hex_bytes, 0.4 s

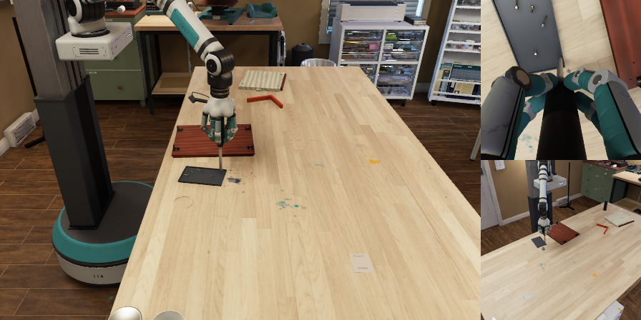R -71 608 1161, -4 100 2, 97 3 25, 26, tips 0 -20 147, 18 -6 146, 12 17 146, -13 18 147, -21 -6 146. Base. Camera 1505, 0 52 86, 100 0 0

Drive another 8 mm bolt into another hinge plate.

7FE8047E4800800800EDE800800800800800800800800800800800800800800800800800800
